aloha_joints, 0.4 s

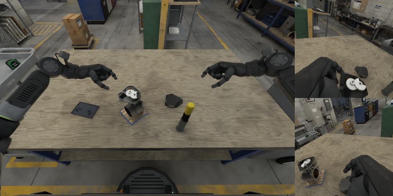R joints 45 61 -32 84 117 -68 3, 486 -284 1036, -26 72 -64, 94 34 0, 39, tips 15 10 124, 15 84 125, 6 44 74, -10 40 66, -21 39 60. L joints 44 51 -34 96 101 -61 19, 486 172 1024, -26 -72 -64, -94 35 0, 37, tips 15 -11 124, 15 -83 126, 6 -44 74, -10 -40 66, -22 -39 59. Torso joints 324. Base. Head 0 50. Camera 78 0 1410, 63 0 -78, 0 -100 0
[0.760, 0.896, -0.587, 1.680, 1.771, -1.058, 0.338, 0.39, 0.015, -0.011, 0.124, 0.015, -0.083, 0.126, 0.006, -0.044, 0.074, -0.010, -0.040, 0.066, -0.022, -0.039, 0.059, 0.785, 1.061, -0.563, 1.469, 2.046, -1.191, 0.054, 0.41, 0.015, 0.010, 0.124, 0.015, 0.084, 0.125, 0.006, 0.044, 0.074, -0.010, 0.040, 0.066, -0.021, 0.039, 0.060, 0.324, 0.000, 0.000, 0.000, 0.000, 0.871]

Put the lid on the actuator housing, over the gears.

[0.757, 0.898, -0.584, 1.678, 1.775, -1.059, 0.333, 0.39, 0.015, -0.010, 0.124, 0.015, -0.083, 0.126, 0.006, -0.044, 0.074, -0.010, -0.040, 0.065, -0.021, -0.039, 0.059, 0.786, 1.061, -0.564, 1.474, 2.043, -1.189, 0.059, 0.41, 0.015, 0.010, 0.124, 0.015, 0.083, 0.125, 0.006, 0.044, 0.074, -0.010, 0.041, 0.066, -0.021, 0.039, 0.060, 0.324, 0.000, -0.087, 0.000, -0.001, 0.871]
